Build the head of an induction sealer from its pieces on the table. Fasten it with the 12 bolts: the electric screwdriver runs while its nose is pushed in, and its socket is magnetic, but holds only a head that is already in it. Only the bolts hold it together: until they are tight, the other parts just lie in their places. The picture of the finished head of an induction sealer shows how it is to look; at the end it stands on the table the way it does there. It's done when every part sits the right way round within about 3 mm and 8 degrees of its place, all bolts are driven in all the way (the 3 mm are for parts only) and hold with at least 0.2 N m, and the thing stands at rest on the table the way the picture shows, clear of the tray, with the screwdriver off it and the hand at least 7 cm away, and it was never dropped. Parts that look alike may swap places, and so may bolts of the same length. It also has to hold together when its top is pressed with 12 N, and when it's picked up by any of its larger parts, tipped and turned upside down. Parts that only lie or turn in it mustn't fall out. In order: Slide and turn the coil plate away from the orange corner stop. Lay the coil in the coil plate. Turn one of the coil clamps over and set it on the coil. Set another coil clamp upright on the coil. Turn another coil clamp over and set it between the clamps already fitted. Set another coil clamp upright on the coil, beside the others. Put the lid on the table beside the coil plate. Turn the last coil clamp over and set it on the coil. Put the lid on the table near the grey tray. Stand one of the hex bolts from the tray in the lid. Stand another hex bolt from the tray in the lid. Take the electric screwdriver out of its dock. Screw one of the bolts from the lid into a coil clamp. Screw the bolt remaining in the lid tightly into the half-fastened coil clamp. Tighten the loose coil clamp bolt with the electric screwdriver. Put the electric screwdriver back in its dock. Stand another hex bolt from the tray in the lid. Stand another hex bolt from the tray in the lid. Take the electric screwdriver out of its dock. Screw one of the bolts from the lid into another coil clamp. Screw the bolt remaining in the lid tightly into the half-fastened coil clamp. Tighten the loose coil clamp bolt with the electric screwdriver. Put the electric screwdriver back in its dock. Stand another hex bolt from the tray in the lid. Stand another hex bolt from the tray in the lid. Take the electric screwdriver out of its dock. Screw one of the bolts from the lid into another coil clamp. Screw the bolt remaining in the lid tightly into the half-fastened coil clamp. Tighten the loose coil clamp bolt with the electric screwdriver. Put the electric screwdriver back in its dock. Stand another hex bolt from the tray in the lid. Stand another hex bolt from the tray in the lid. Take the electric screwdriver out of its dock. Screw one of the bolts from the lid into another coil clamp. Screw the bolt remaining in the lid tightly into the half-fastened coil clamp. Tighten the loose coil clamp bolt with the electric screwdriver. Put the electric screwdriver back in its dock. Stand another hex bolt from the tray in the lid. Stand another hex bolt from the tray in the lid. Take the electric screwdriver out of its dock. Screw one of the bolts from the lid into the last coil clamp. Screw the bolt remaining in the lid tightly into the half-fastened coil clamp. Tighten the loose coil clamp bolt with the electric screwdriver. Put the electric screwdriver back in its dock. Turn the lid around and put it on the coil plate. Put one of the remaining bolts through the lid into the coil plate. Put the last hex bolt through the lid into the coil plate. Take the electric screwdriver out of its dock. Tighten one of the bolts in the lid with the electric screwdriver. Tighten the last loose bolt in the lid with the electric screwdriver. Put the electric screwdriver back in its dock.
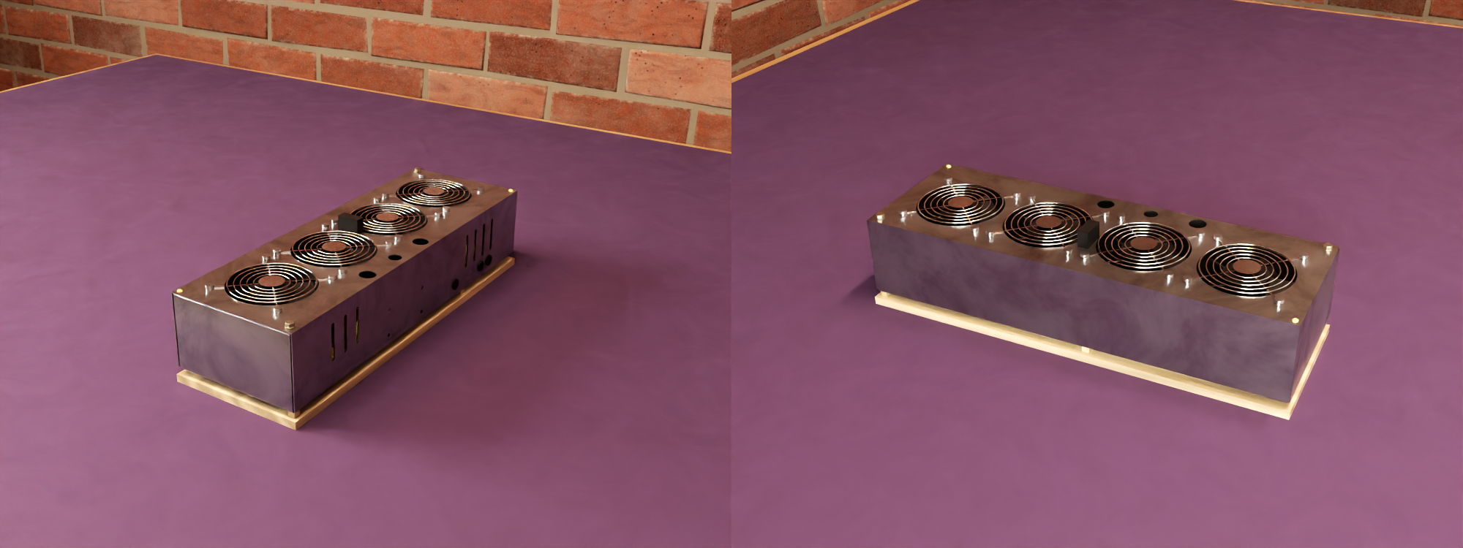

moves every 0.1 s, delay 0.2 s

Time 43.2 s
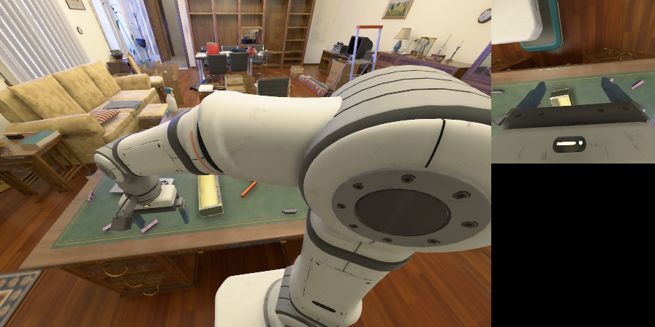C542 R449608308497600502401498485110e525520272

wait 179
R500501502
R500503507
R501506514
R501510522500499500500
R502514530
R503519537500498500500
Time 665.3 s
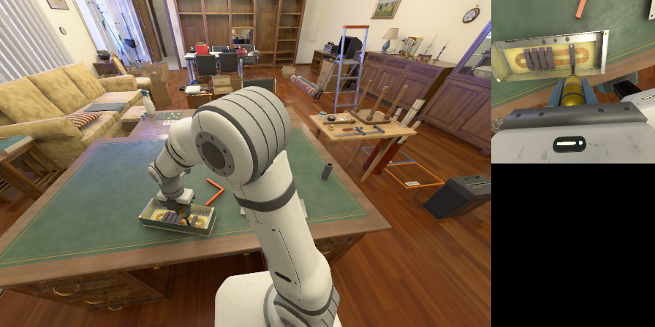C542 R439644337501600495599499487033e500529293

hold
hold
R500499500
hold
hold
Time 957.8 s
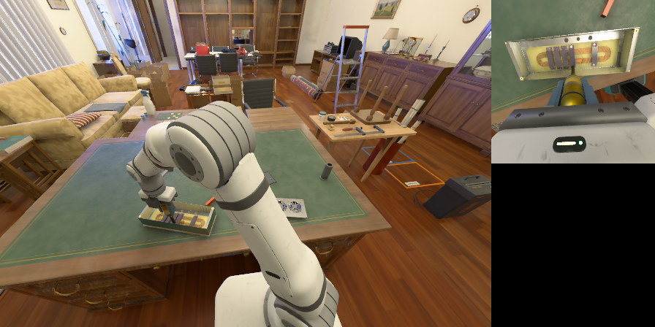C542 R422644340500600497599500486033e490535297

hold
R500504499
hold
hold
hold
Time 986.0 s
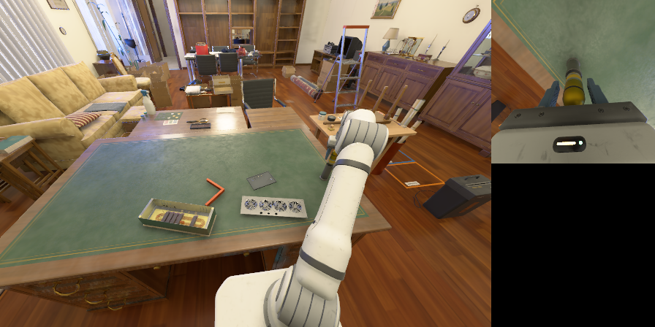C542 R621642416499600504406498533055e575561339

R499475499
R496476499500502500500
R491477499500506500500
R483480499500512500500
R474486499499519499500
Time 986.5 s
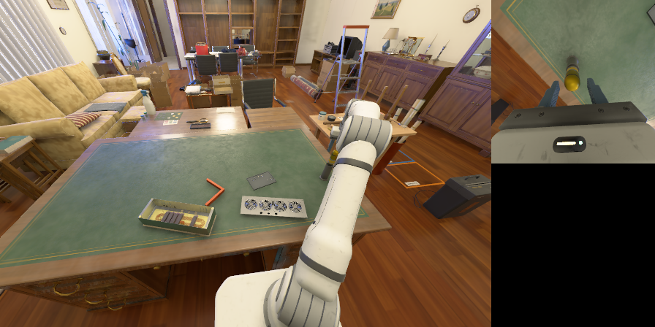C542 R619627416499600505407498537055e572556336

R466493499499524499469
R459500500500528499500
R456507500500530499500
R455514500499531500500
R455519500499531500500
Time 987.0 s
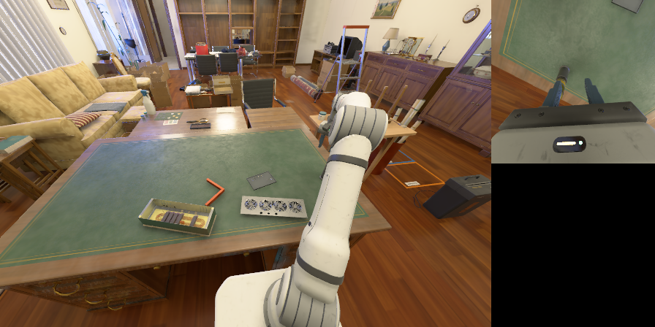C542 R601624415502600504429499570041e564550333

R456523499500531499500
R456524498500531498500
R455524499500531499500
R456525500500530499500
R458527499501529499500
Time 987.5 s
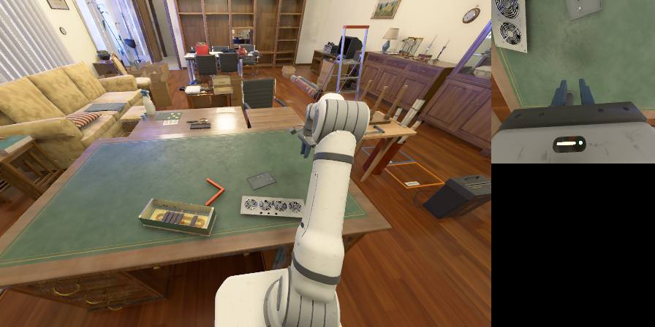C542 R575636414505600500480501598024e553546333

R460529499501528499500
R461532499500527499500
R462535500500525498500
R464537500501524498500
R468535500501522499500
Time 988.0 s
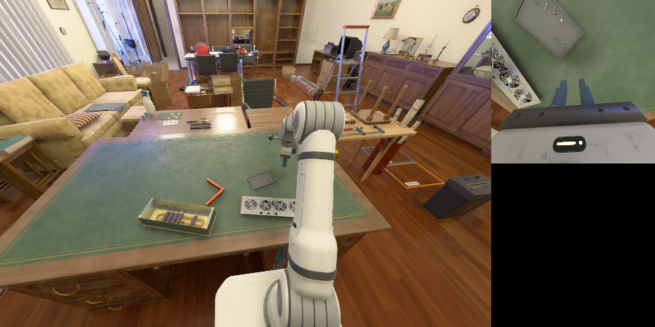C542 R549654413507600497536501593024e541550339

R474531500501518499500
R480525500500514499500
R487518499500509500500
R493511499501505500500
R497504499
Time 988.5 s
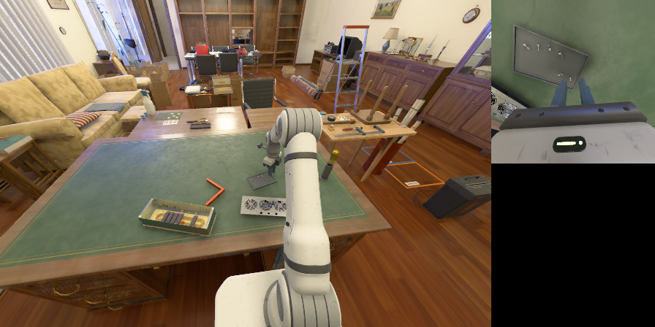C542 R536669414508600495562499578024e536555344

hold
hold
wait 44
R500500500500500500497
R500501500
R501502500
